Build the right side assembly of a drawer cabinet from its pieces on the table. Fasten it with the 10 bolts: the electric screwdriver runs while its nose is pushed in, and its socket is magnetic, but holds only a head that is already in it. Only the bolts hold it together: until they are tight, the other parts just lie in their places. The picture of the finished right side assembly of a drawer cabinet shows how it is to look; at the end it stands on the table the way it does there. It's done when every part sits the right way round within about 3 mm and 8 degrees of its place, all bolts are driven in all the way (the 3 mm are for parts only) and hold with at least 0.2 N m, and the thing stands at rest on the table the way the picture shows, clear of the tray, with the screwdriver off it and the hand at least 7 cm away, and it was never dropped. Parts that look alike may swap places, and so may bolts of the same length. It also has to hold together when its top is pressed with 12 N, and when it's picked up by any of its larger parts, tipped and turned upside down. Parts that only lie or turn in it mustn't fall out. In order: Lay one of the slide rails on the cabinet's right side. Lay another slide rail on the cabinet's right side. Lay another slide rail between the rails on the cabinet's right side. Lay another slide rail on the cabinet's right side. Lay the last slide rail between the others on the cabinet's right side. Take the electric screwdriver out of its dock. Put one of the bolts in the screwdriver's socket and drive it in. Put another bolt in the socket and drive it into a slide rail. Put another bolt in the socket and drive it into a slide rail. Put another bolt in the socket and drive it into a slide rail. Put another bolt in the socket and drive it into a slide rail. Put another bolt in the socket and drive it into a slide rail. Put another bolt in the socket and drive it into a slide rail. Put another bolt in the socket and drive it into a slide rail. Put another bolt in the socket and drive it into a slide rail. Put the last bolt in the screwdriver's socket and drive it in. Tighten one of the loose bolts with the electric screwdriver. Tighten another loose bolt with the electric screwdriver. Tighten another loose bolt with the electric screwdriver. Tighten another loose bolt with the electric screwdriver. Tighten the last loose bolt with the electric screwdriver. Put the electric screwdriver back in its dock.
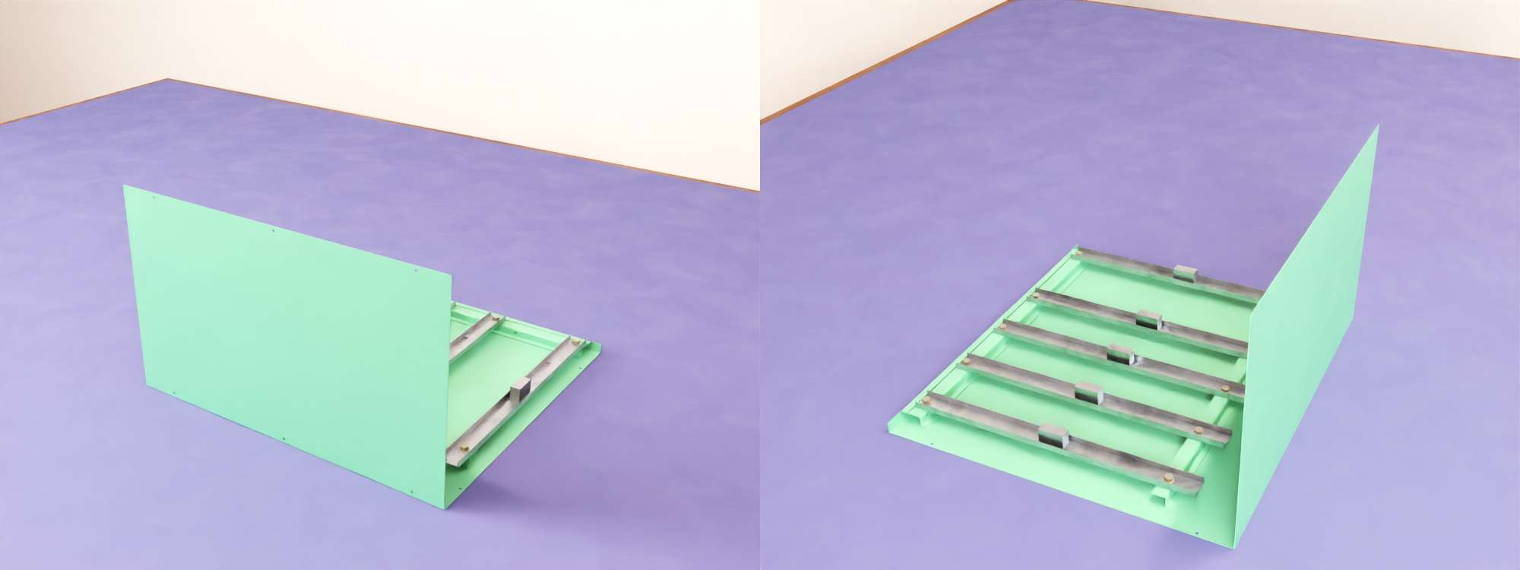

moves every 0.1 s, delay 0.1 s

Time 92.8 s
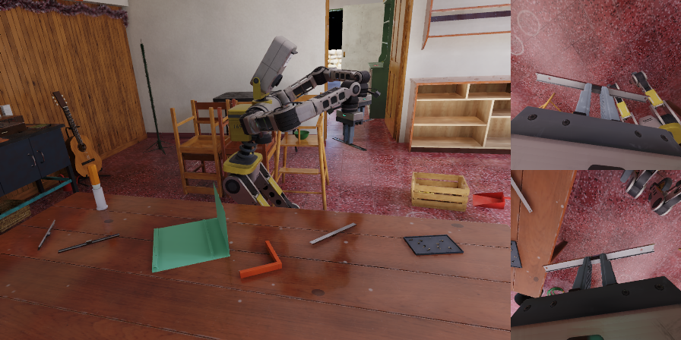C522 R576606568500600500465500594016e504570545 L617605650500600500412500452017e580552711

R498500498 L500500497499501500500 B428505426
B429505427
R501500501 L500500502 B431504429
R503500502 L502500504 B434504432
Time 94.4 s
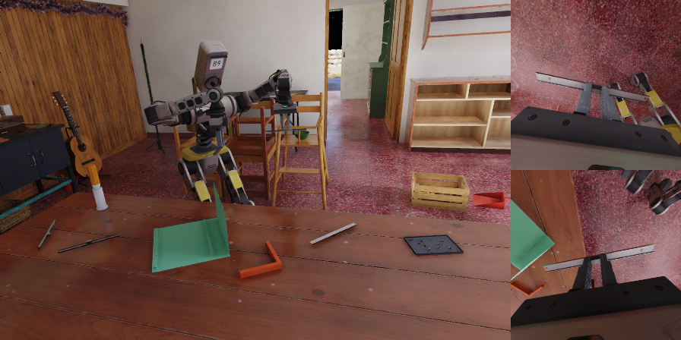C522 R457605585501600499512501599016e389569598 L531605639500600500400500499017e534552711

R499500499500501500500 L500501498500501500500 B517499479
R488500496501503499500 L493500489500503500500e494497490 B525499468
R482500495501504499500 L489500484500504500500 B532499458
R481501495500504500500 L488500484500504499500 B539498450
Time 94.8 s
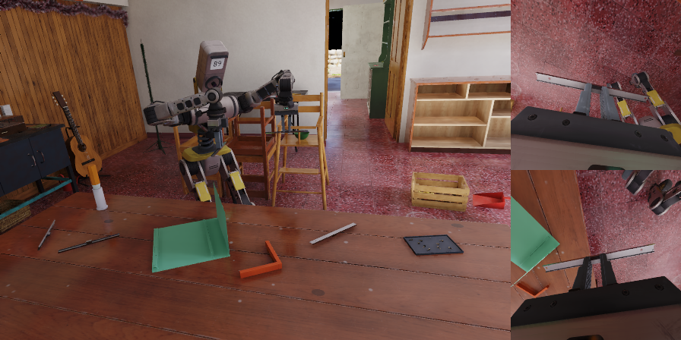C522 R453605578501600499519501598016e385569594 L530605627499600500400499506017e537551698

R483501497500504501500 L488501486500504500500 B545498443
R484501498500504501500 L489500487500504500500 B550497436
R485500500501504500500 L490501489500503500500 B554496429
R486500501500503500500 L489500491500503500500 B558496425
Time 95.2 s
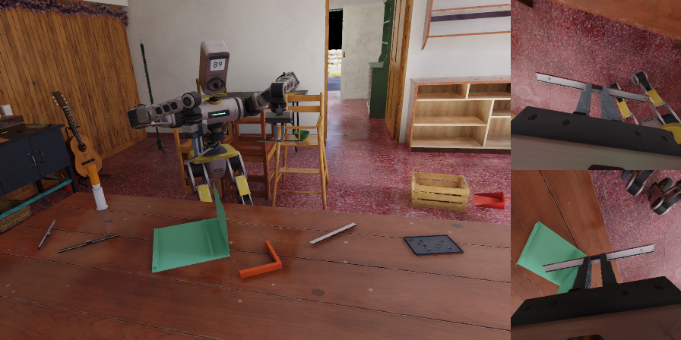C522 R432606559500600499541501591016e369570588 L518605589500600500404499528017e538552658

R489500501500502500500 L490500494500503500500 B561496422
R493500501500502500500 L493500496 B562495420
R494500502 L495500497499501500500 B562495419
R495500501 B562495420
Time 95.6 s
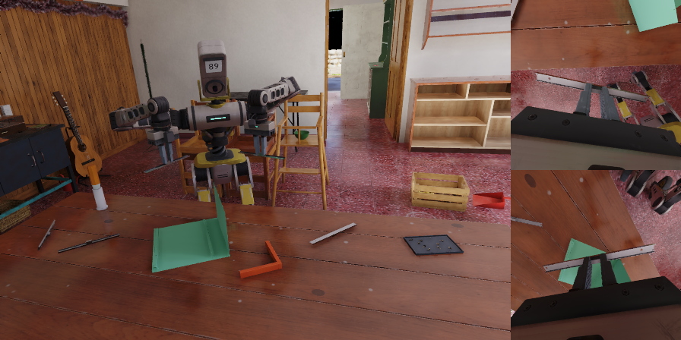C522 R401606538500600499566501575016e346571583 L492606540500600501417499556017e528552595

R499499500 B560496422
R503500499 L502500501 B558496426
R505500499500499500500 L504499502500499500500 B554497431
R506500497500498500500 L507499502500498500500 B550497436
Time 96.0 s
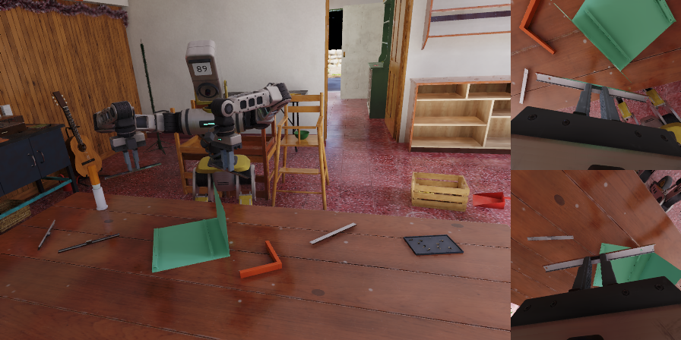C522 R374605525500600499582501558016e332571580 L463605506500600500432500574017e513552553

R507499495500498500500 L510500502500497500500 B544497443
R509499493500498500500 L512500502500497500500 B538498451
R511500492500497500500 L514499502500497500500 B531499460
R513500491500496500500 L517499501500496500500 B524500469
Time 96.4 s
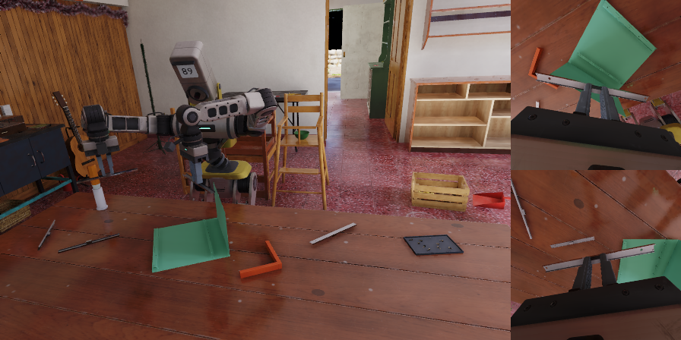C522 R358605517500600499588500547016e325570579 L445606488500600500441500581017e503552532

R515499489500495500500 L518499501500496500500 B516500479
R516499488499496500500 L520499502500496500500 B508500489
R516499488499496501500 L521499502500496500500
R514499490500496501500e510495489 L518500501500496500500
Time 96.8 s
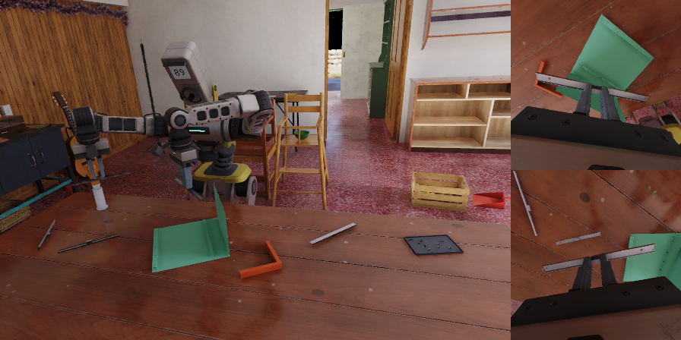C522 R355606511500600499588500547016e325570574 L441605481500600501442500581017e501552521

R510500493500497500500 L512500500500497500500
R505500496 L506500500
L502500501
hold
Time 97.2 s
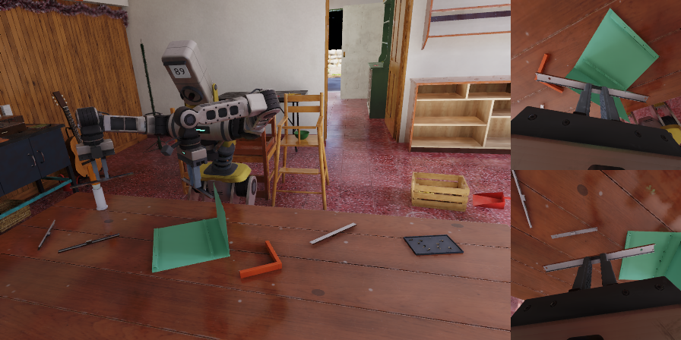C522 R360605507499600499586501550016e328568570 L447605482500600500438500579017e507551522

R500500500
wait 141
R501499500 L500499500
R504498499 L501495501
R510498498500501500500 L504491502
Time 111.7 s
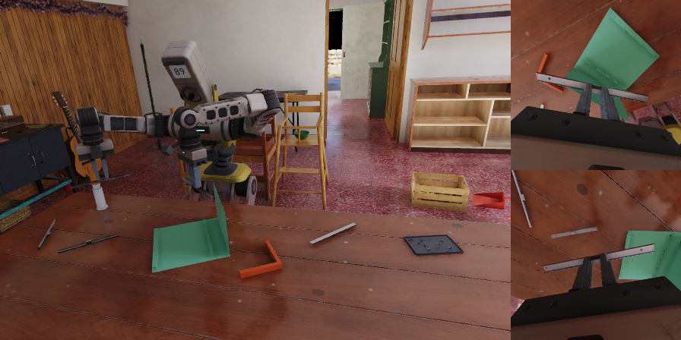C522 R360605507500600499586501550016e328568570 L447605482500600501438500579017e506551522

R520502496500503500500 L514490507
R530508493500504500500 L525492513
R538514492500504500500 L534498517
R541519491500504500500 L537505519
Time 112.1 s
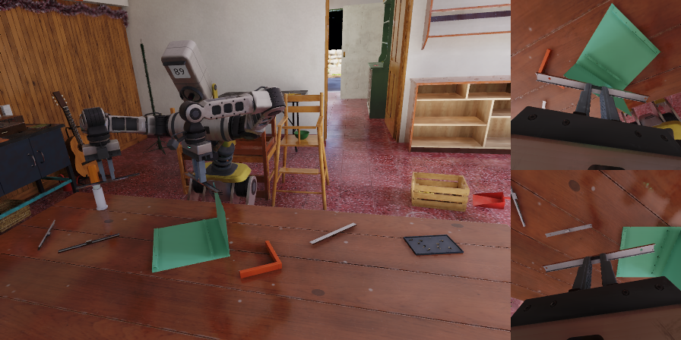C522 R368607506500600499588501547016e332568566 L453602485500600500439500579017e513550525

R543522491500504500500 L532508517
R543523491500504500500 L525508513
R542523492499503499500 L517506509
R541524492499504499500 L510504505
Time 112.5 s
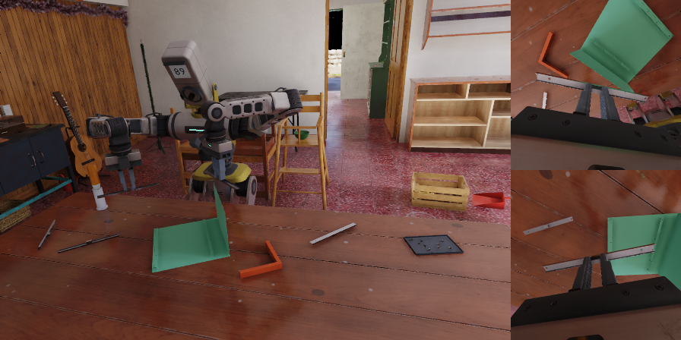C522 R386615502499600500591501542016e342571557 L466604492500600500439500579017e527553531

R540525492500504500500 L505502502
R540527492500504500500
R539529492500504500500 L501500500
R537530492500504500500
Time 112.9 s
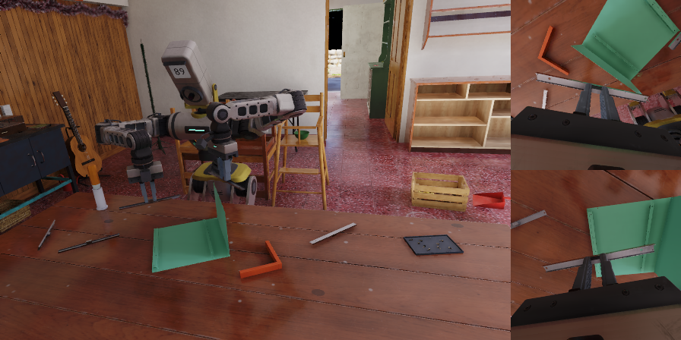C522 R404626498500600500593501537016e353576550 L470606493500600501438500579017e530555532

R536531492499504499500
R534532493499504499500
R530535495500503500500
R525536496500503500500
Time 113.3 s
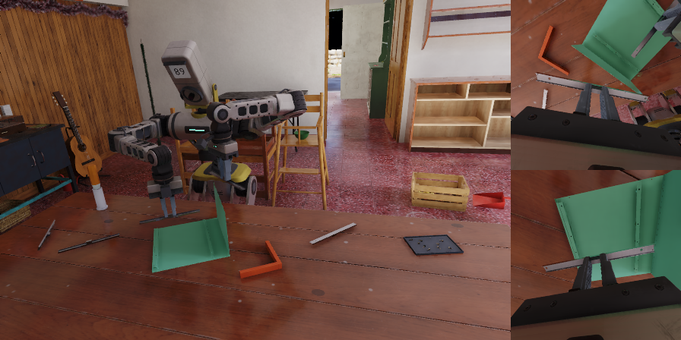C522 R421642494500600500595500530016e370585544 L470605493500600501439500579017e530555532

R517534497
R509529498499502500500
R503520499
R501511500
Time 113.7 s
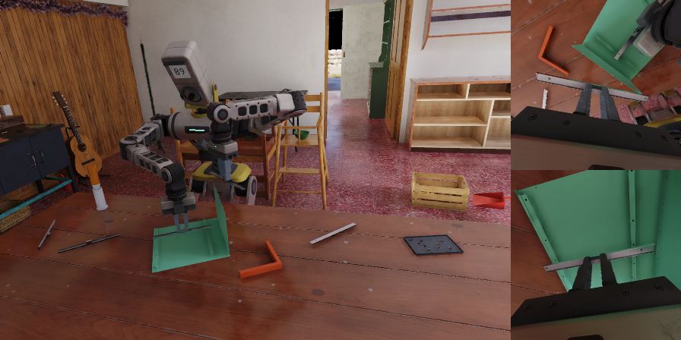C522 R427656493500600499596500527016e376592544 L470605493500600501439500579017e530555532

R499505500
R499502500
hold
R500500500
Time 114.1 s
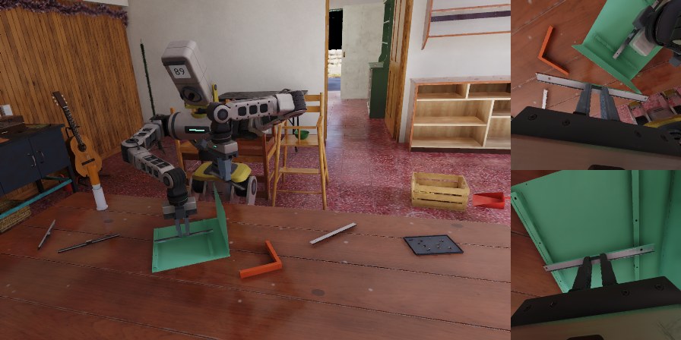C522 R427658493500600499596500527016e376592544 L470605493500600501438500579017e530555532

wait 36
R500501500
R500503500
R500505500
R501504499
R501503499
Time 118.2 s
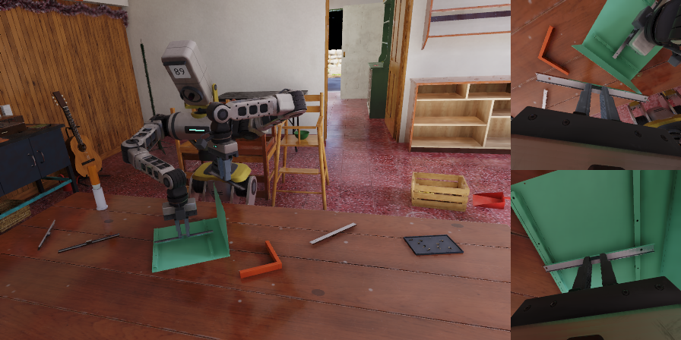C522 R427659493500600499596500527016e376593544 L470605493500600501438500579017e530555532

R500503500
R500504500
R500503499
R500503499
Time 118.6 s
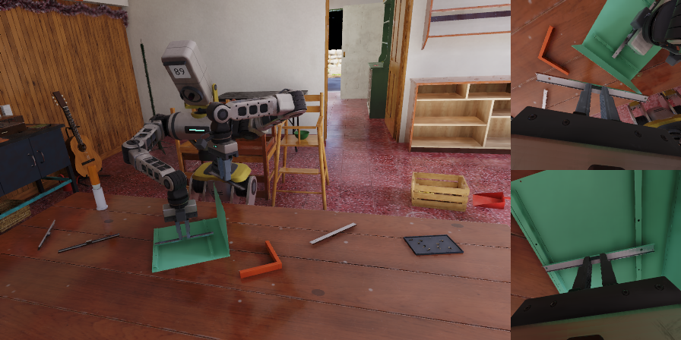C522 R427661493500600499596500527016e377594544 L470605493500600501439500579017e530555532

R500503500
R500503500
R501503500
R501503499
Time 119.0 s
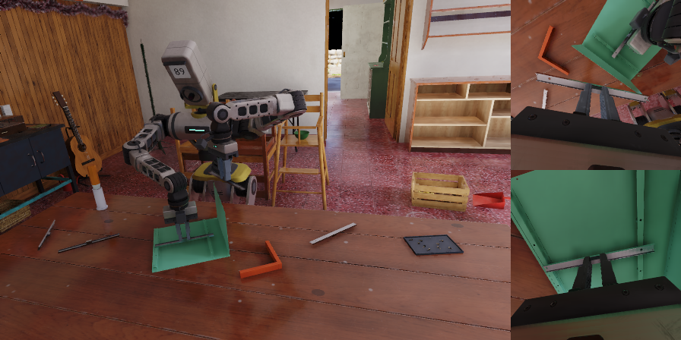C522 R427662493500600499596500527016e378595544 L470605493500600501438500579017e530555532

R500503499
R500504500
R500500500
hold
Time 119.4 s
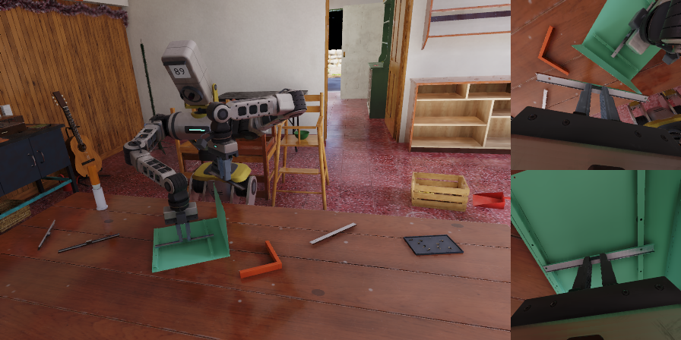C522 R428662493500600499596501527016e378595544 L470605493500600500439500579017e530555532

hold
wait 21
R500500500500500500515
R500500500500500500511
hold
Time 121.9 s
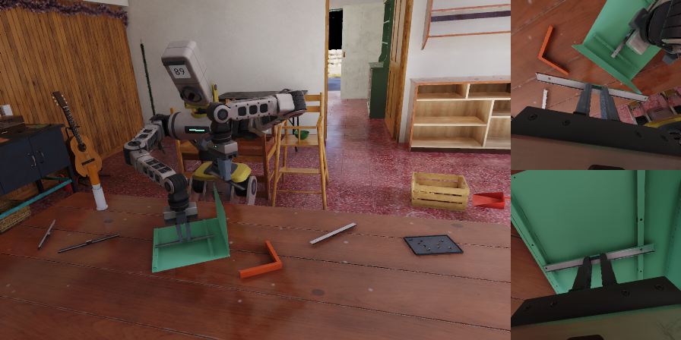C522 R428662493500600499596500527018e378595544 L470605493500600501438500579017e530555532

hold
hold
R500495500
R500490500
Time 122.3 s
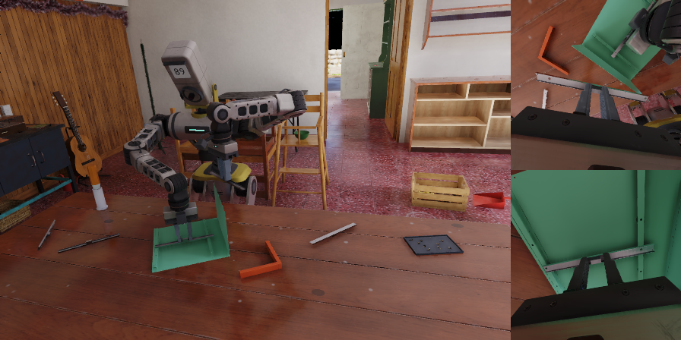C522 R428662493500600499596500527027e378595544 L470605493500600501438500579017e530555532

R498488500
R493490501500499500506
R482490502500498500500
R471490503500498500500
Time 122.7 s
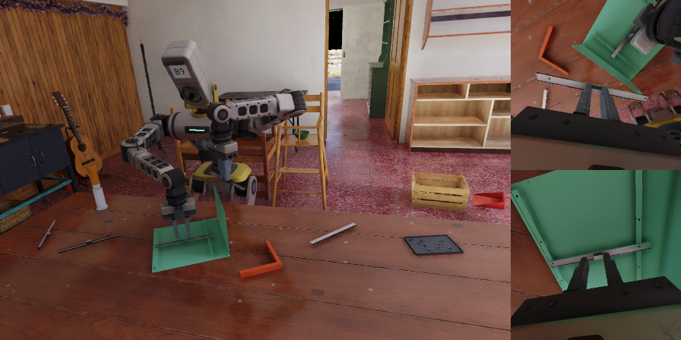C522 R424657493500600499596501529033e373592544 L470605493500600501438500579017e530555532

R461490503500498500500 L496498498500498500500
R455492504501497500500 L491498496500495500500
R453493504501497500500 L480501494500490500500
R453494505500497500500 L470506492500485500500
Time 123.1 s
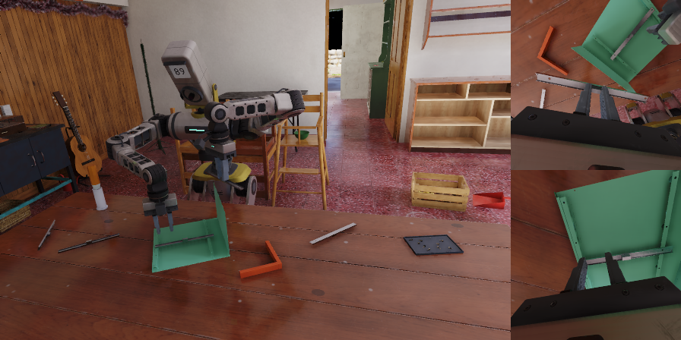C522 R408654494500600499595500532033e361590546 L467605492500600501434499575017e528554531

R453495505500497500500 L462511493500482500500
R452496505500497500500 L457515495500481500500
R453496505501497500500 L456520500499481500500
R453497504501497500500 L456523506499482500500e464497489
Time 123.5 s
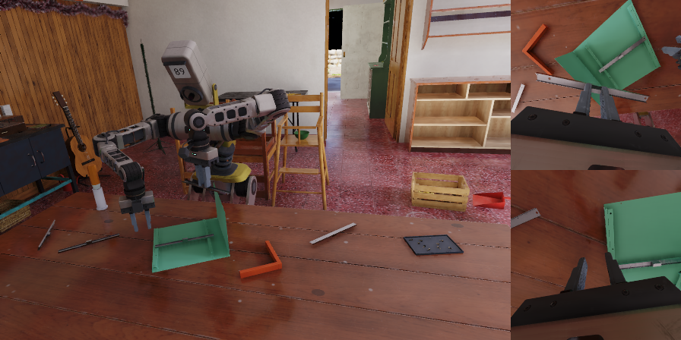C522 R388651497500600499593501536033e346588553 L450610489500600501417500555017e515552525

R453498504500498500500 L459526512500482501500
R452499504500498500500 L462527517500481501500
R453500504500497500500 L467528523500481500500
R453500504500497501500 L471529527500481500500
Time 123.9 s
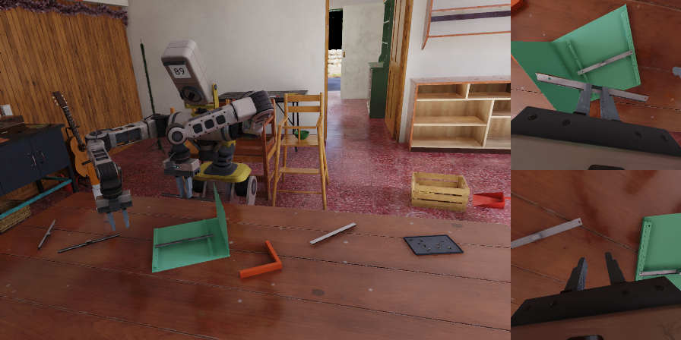C522 R367651498500600499592500540033e334587561 L433622495500600501405500530017e500552521

R453501505500497501500 L475531529500481501500
R455502505500497500500 L478532531500481501500
R462504504500497500500 L483532533500481500500e475499501
R470505503500498500500 L487532534500481500500
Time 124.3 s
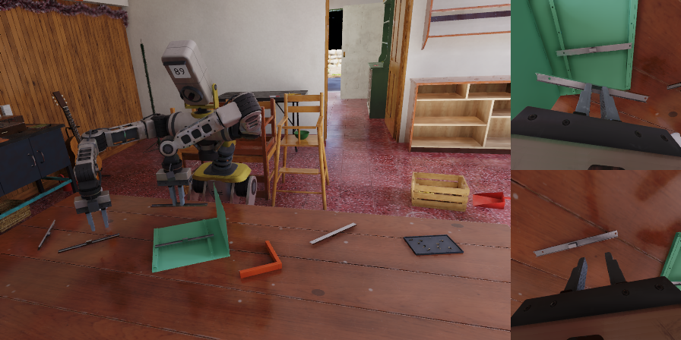C522 R346651501500600499590501544033e325588570 L421637510500600500400500499017e486553519

R480505502 L491533532500482500500
R490505501500499500500 L494534530500484500500
R496504500 L496532523500488500500
R498502500 L498529514500493500500
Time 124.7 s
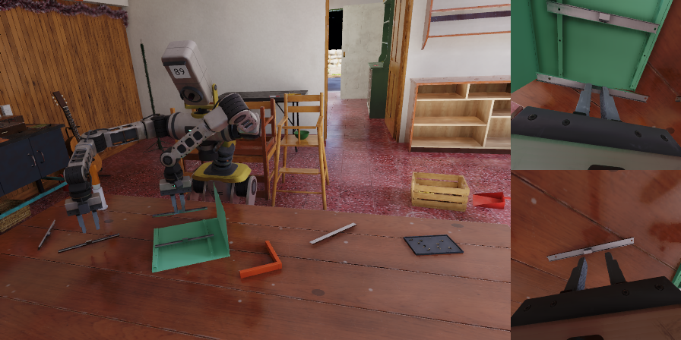C522 R340653501500600499589500546033e324589571 L419650522500600500403500477017e479553520

L499521505500497500500
L500513501
L500506499
hold
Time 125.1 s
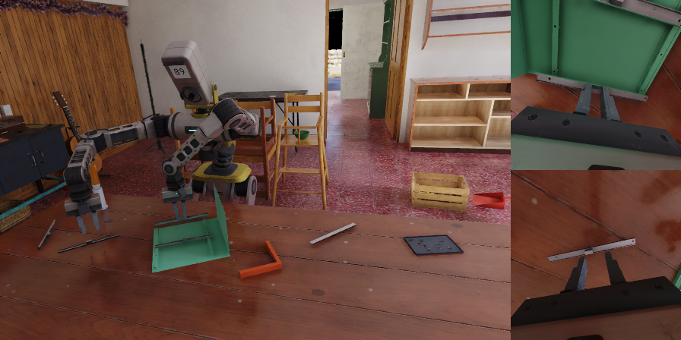C522 R340654501500600499589501546033e324589571 L418658524500600500404500473017e474557519

hold
L500500500
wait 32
L500501500
L501503499
L501504499
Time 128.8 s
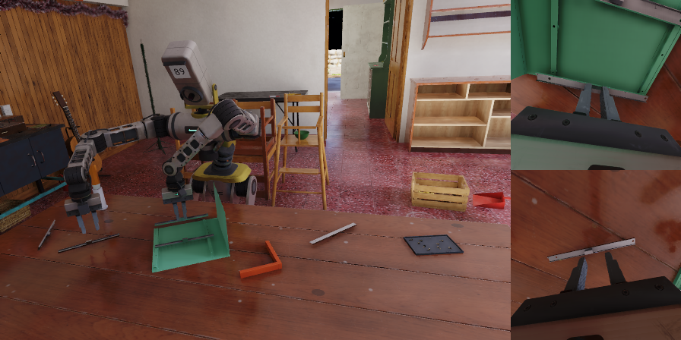C522 R340654501500600499589501546033e324589571 L418659524500600500404500473017e473558519

L501503499
L500503499
L500503499
L501503499
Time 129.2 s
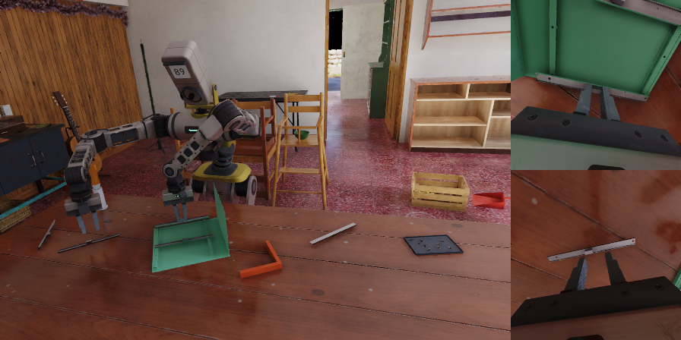C522 R340654501500600499589501546033e324589571 L418660523500600500404500473017e473559518

L501503499
L500503499
L500503499
L500503499
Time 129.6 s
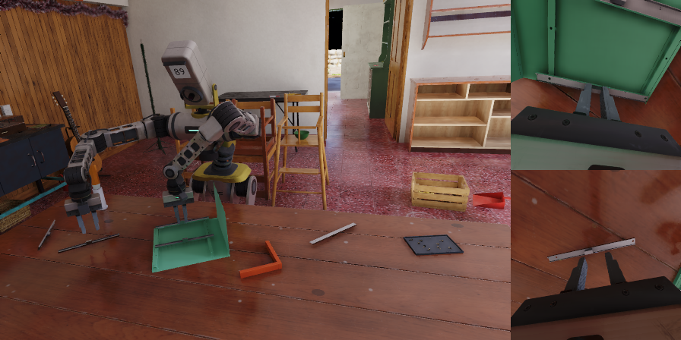C522 R340654501500600499589501546033e324589571 L419662523500600500404500473017e473560518

L500503499
L500503499
L501503499
L500500500500500500500
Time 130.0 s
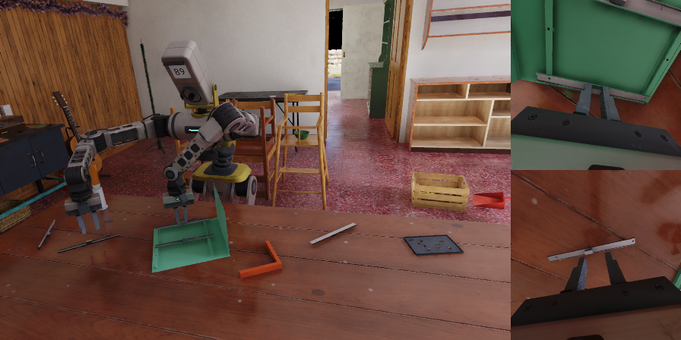C522 R340653501500600499589501546033e324589571 L419663522500600500404500473017e473560518

hold
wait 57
R499502500
R497508498
R495514497
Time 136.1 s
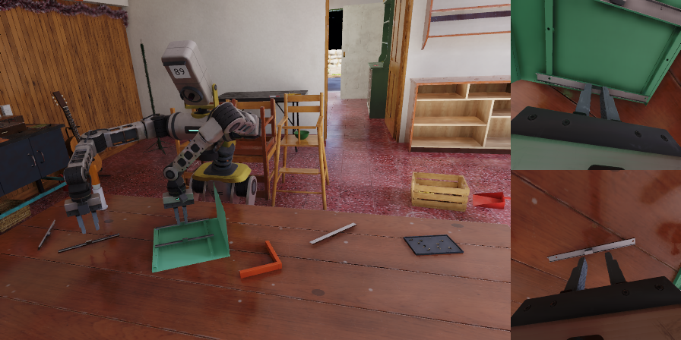C522 R340654501500600499589501546033e324589571 L419663522500600500404500473017e473560518

R494516497
R494515497
R495513498
R497511498
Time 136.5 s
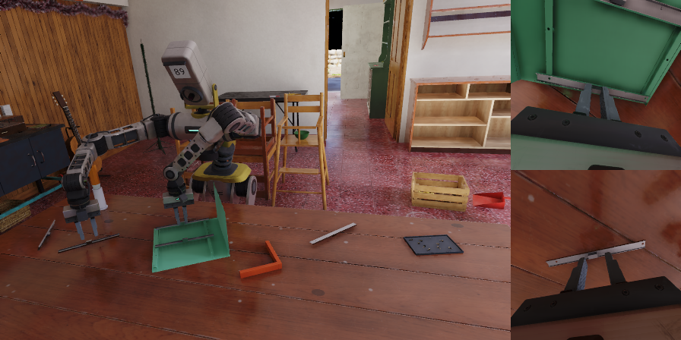C522 R337661500500600499589500546033e325593570 L419663522500600500404500473017e473560518

R498509499
R499506499
R499503499
R500502500
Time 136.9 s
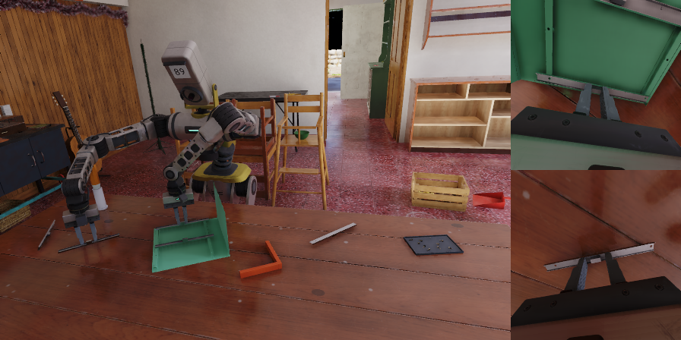C522 R336664500500600499589500546033e326594570 L419663522500600500404500473017e473560518

hold
hold
R500500500500501500466
hold
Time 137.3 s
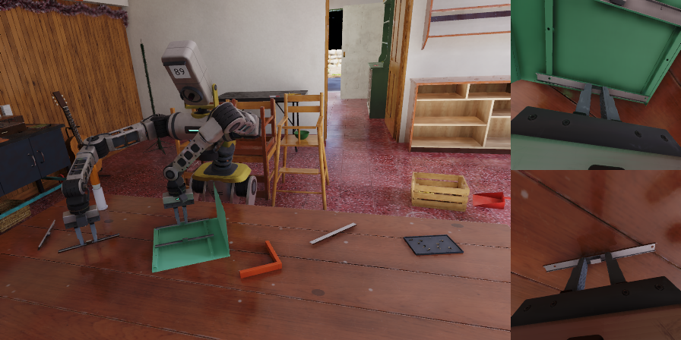C522 R336664500500600499589501546033e326594570 L419663522500600500404500473017e473560518

hold
hold
hold
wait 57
L500500500500500500515
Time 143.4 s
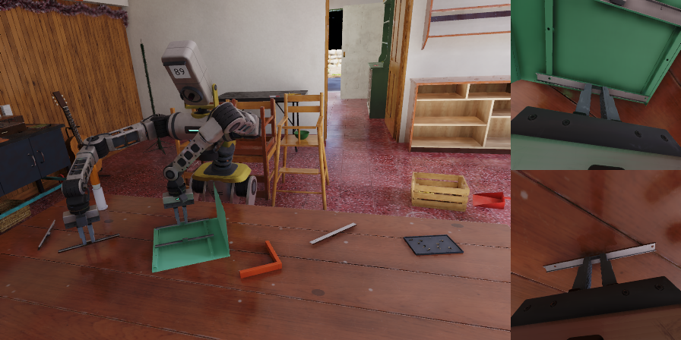C522 R336664500500600499589501545016e326594570 L419663522500600500404500473017e473560518

R500497500 L500500500500500500511
R500494500500499500500
R504489500500497500500 L500495500
R508485500500495500500 L500489500
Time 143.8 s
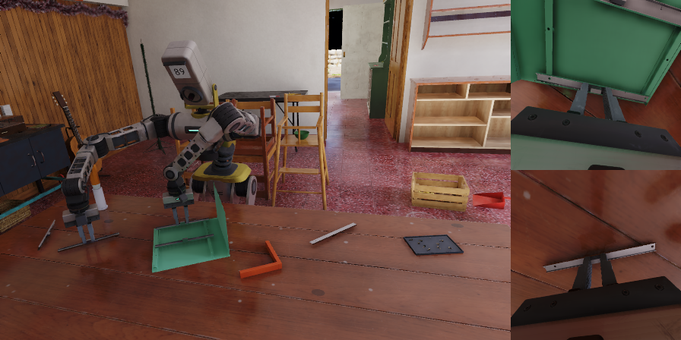C522 R337663500500600499589501546016e326594570 L419662522500600500404500473028e473560518

R515484501500488500500 L500486500
R522487502500481500500 L501485500500499500506
R527491501500475500500 L503477499
R528493501500473500500 L505468499500498500500
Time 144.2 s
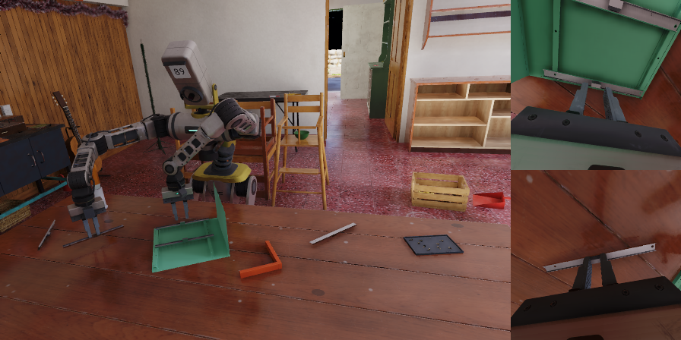C522 R346656500500600499573501568016e326591569 L419654522500600500404500472034e476555519

R528494501501472500500 L511459497
R528495501501472500500 L518455496500498500500
R528496501500472499500 L526456495501498500500
R528496501500472499500 L531460495501498499500
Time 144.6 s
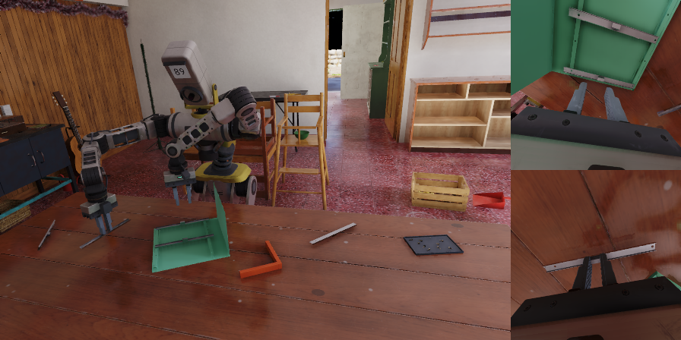C522 R356655500500600500544500590016e328590567 L425638521499600499405499470034e485548522

R528497501500472500500 L536464494500498499500
R529497501500472500500 L539468492500498500500
R528497501500472500500 L543472491500497500500
R528497501500472500500 L545476491
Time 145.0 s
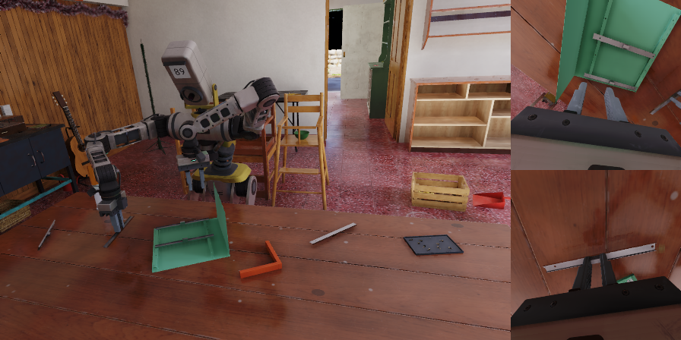C522 R368653501500600500503500600016e332590563 L441623518499600500406499467034e505543528

R528497501500472500500 L546480491501498499500e548513515
R528497501500472500500 L547484490501498499500e548522513
R529498501500472500500 L548487489500498499500e546527514
R528499502500472500500 L549489488500498499500
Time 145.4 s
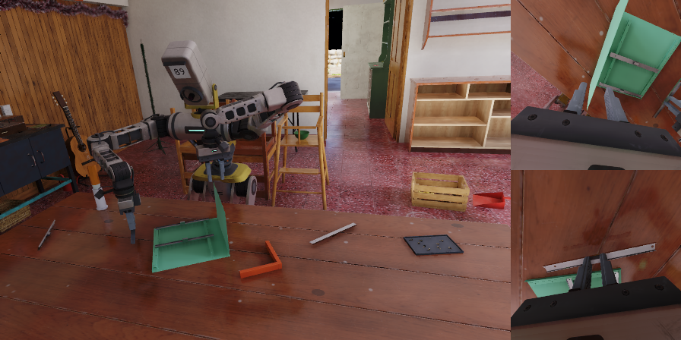C522 R382652501500600500456500590016e338589558 L463614513499600500407499464034e532551536

R528500502500472499500 L550491488500497499500
R528499502500472499500 L551493488500497499500e534531519
R529499501500472500500 L551495488500498499500
R529499501500472500500 L552499488500498499500
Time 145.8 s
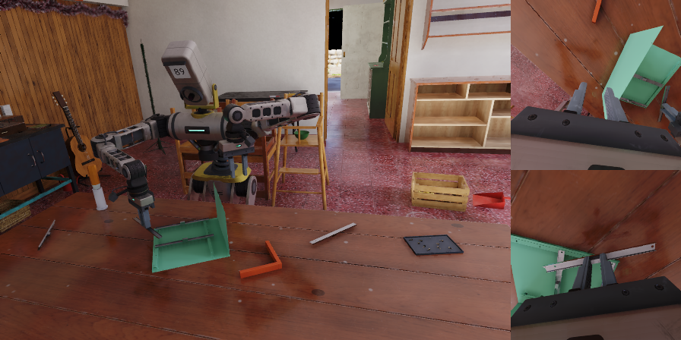C522 R393652502500600500427501568016e343589555 L482610509499600500408499461034e544560543

R528500501500472500500 L551501488500497499500
R528501501500472500500 L551503489500497499500
R528501500500472500500 L551505489
R528501501500472500500 L552507489500498499500
